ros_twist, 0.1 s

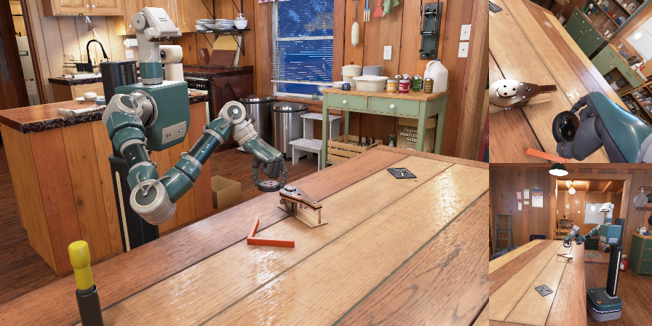R 511 -74 150, 0 -2 -100, 99 12 0, 40, tips 15 9 125, 14 83 125, 7 45 63, -10 43 56, -22 42 51. Base. Camera 968 -1055 558, -46 84 -30, 88 47 -4

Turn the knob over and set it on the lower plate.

twist: {linear: {x: 0.008, y: 0.201, z: -0.042}, angular: {x: -0.01, y: -0.03, z: 0.00}}
gripper: {position: 0.025}
thumb: {thumb_x: 0.000, thumb_y: 0.000, thumb_z: 0.000}
index: {index_x: 0.000, index_y: 0.000, index_z: 0.000}
middle: {middle_x: 0.000, middle_y: 0.000, middle_z: 0.000}
ring: {ring_x: 0.000, ring_y: 0.000, ring_z: 0.000}
little: {little_x: 0.000, little_y: 0.000, little_z: 0.000}
cmd_vel: {linear: {x: 0.000, y: 0.000}, angular: {z: 0.00}}
